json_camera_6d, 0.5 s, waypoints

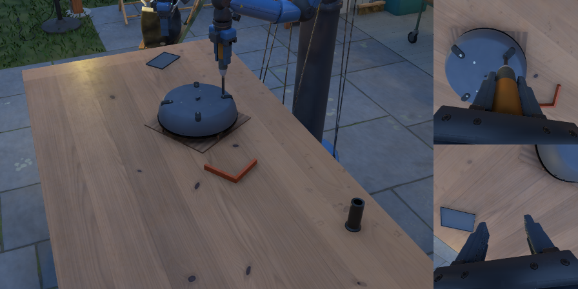R -203 -466 2060, 0 81 58, -10 58 -81, 60. L 22 -310 1844, 2 81 58, 68 42 -60, 34. Base. Camera 1855, -1 -81 -59
{"right": {"position": [-0.203, -0.466, 2.060], "rotation": [0.995, 0.057, -0.079, -0.098, 0.582, -0.808], "gripper": 0.060}, "left": {"position": [0.022, -0.310, 1.844], "rotation": [0.728, -0.412, 0.548, 0.685, 0.415, -0.599], "gripper": 0.034}, "base": [0.000, 0.000, 0.000]}

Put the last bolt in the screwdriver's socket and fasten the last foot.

{"right": {"position": [-0.204, -0.466, 2.060], "rotation": [0.995, 0.057, -0.079, -0.098, 0.582, -0.808], "gripper": 0.060}, "left": {"position": [0.026, -0.308, 1.846], "rotation": [0.730, -0.416, 0.542, 0.683, 0.422, -0.596], "gripper": 0.022}, "base": [0.000, 0.000, 0.000]}
